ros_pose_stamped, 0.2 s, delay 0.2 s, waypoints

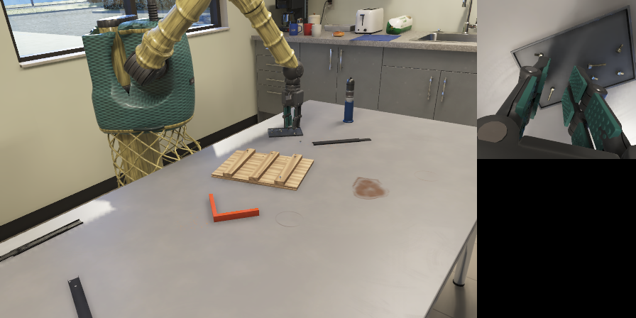R 689 -137 801, -2 -4 -100, -91 42 0, 27. Base. Camera 831 -1717 1374, -22 88 -42, 98 21 -6
pose: {position: {x: 0.6891, y: -0.1367, z: 0.8015}, orientation: {x: 0.536, y: -0.844, z: 0.009, w: 0.019}}
gripper: {position: 0.0274}
base: {forward: 0.0000, left: 0.0000, turn_left: 0.000}

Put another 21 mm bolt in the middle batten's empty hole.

pose: {position: {x: 0.6892, y: -0.1366, z: 0.7996}, orientation: {x: 0.536, y: -0.844, z: 0.009, w: 0.019}}
gripper: {position: 0.0205}
base: {forward: 0.0001, left: 0.0000, turn_left: 0.001}
